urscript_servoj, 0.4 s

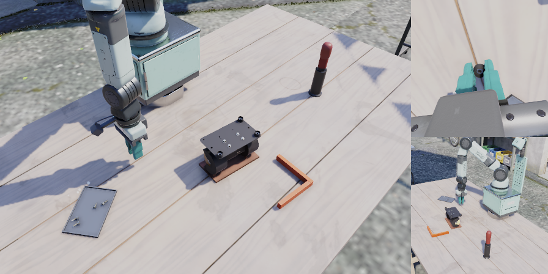R joints 46 48 0 132 -60 0 -72, 231 -271 49, 0 0 -100, 100 -8 0, 17. Camera 879 -612 814, -51 49 -71, 70 71 -1
servoj([0.7993, 0.8389, -0.0080, 2.3055, -1.0487, -0.0058, -1.2499])
rq_move(210)

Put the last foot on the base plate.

servoj([0.8782, 0.7249, 0.3348, 2.2927, -0.9575, 0.2675, -1.2987])
rq_move(254)
